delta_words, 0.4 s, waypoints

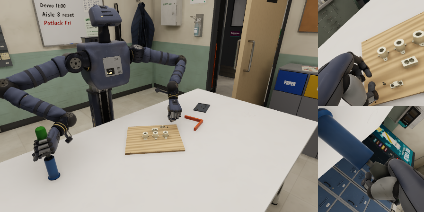R -508 477 606, -75 9 -66, 66 16 -73, 0, tips 36 62 103, 20 34 72, 6 33 72, -9 28 68, -21 28 68. L 67 569 1047, -15 98 -11, -24 7 97, 3, tips 18 -34 106, 18 -60 108, 6 -43 74, -10 -40 66, -22 -39 60. Camera 624, 0 41 91, 100 0 0

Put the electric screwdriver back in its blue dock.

R down 16 tipaway 0t498503499i502509483m499512483r498516487l499511478 L right 0 close 1t500500500i500500500m500500500r500500500l500500500
